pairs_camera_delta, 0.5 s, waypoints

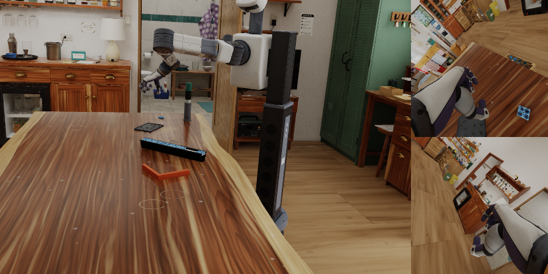R -25 -521 2789, -40 72 57, -77 -60 22, 26, tips 16 19 106, 17 76 107, 6 44 74, -10 40 66, -21 39 60. L -307 -233 2305, -13 94 31, 99 15 -5, 26, tips 17 -18 106, 16 -76 107, 6 -43 74, -10 -40 66, -21 -39 59. Base. Camera 574, 5 -96 -28

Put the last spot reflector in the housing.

R: position x=+0 y=+0 z=-1 grip=+1 thumb thumb_x=+0 thumb_y=+1 thumb_z=+0 middle middle_x=+0 middle_y=+0 middle_z=-1 ring ring_x=+0 ring_y=+1 ring_z=+0 little little_x=+0 little_y=+0 little_z=+0 | L: position x=-1 y=+0 z=-1 rotation rx=+0.1 ry=-0.1 rz=+0.3 grip=+1 thumb thumb_x=+0 thumb_y=+0 thumb_z=+0 index index_x=+0 index_y=+0 index_z=+0 middle middle_x=+0 middle_y=+0 middle_z=+0 ring ring_x=+0 ring_y=+0 ring_z=-1 little little_x=+0 little_y=+0 little_z=+0 | base forward=-57 left=+71 turn_left=-7.8
